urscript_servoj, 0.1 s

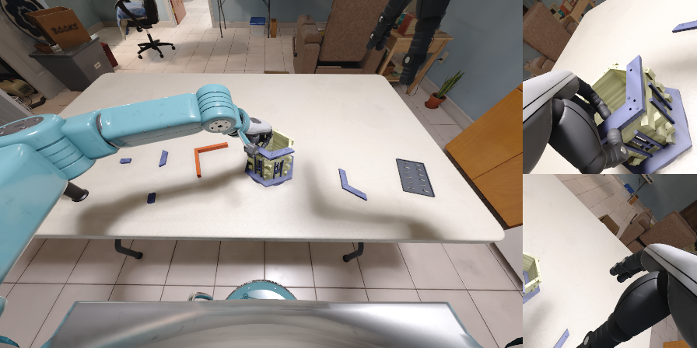R joints 108 42 -50 115 77 -115 63, 469 -197 409, 0 0 -100, 100 0 0, 96, tips 15 -12 123, 21 106 124, 4 106 125. L joints 87 26 -83 103 54 -64 42, 527 7 129, 0 -1 -100, -78 63 0, 7, tips 18 -31 107, 18 -62 107, 7 -45 63. Torso joints 241. Base. Head 0 55. Camera 167 0 524, 57 0 -82, 0 -100 0
servoj([1.8880, 0.7324, -0.8810, 2.0155, 1.3478, -2.0138, 1.1012]) # right
rq_move(0) # right
set_thumb([0.015, -0.012, 0.123]) # right
set_index([0.021, 0.106, 0.124]) # right
set_middle([0.004, 0.106, 0.125]) # right
servoj([1.5127, 0.4595, -1.4559, 1.8040, 0.9491, -1.1152, 0.7340]) # left
rq_move(237) # left
set_thumb([0.018, -0.031, 0.107]) # left
set_index([0.018, -0.062, 0.107]) # left
set_middle([0.007, -0.045, 0.063]) # left
set_torso([0.241])
set_base([0.000, 0.000, 0.0000])
set_head([0.0016, 0.9615])

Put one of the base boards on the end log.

servoj([1.5079, 0.4599, -1.4579, 1.8013, 0.9470, -1.1089, 0.7282]) # left
rq_move(255) # left
set_thumb([0.018, -0.036, 0.104]) # left
set_index([0.019, -0.057, 0.105]) # left
set_middle([0.007, -0.045, 0.064]) # left
